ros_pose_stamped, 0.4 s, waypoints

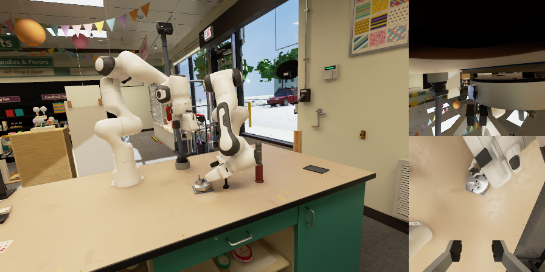R 386 -79 1050, -1 4 -100, 99 12 0, 42. L 360 33 818, -67 -61 -41, 65 -76 6, 6. Camera 1318 -375 1227, -91 38 -18, 40 91 -7
right_pose: {position: {x: 0.3858, y: -0.0789, z: 1.0501}, orientation: {x: -0.663, y: -0.748, z: -0.012, w: 0.014}}
right_gripper: {position: 0.0416}
left_pose: {position: {x: 0.3602, y: 0.0327, z: 0.8181}, orientation: {x: 0.793, y: 0.279, z: -0.499, w: 0.211}}
left_gripper: {position: 0.0061}

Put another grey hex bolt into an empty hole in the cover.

right_pose: {position: {x: 0.3858, y: -0.0788, z: 1.0502}, orientation: {x: -0.664, y: -0.747, z: -0.011, w: 0.011}}
left_pose: {position: {x: 0.3601, y: 0.0327, z: 0.8119}, orientation: {x: 0.793, y: 0.279, z: -0.499, w: 0.212}}
left_gripper: {position: 0.0001}
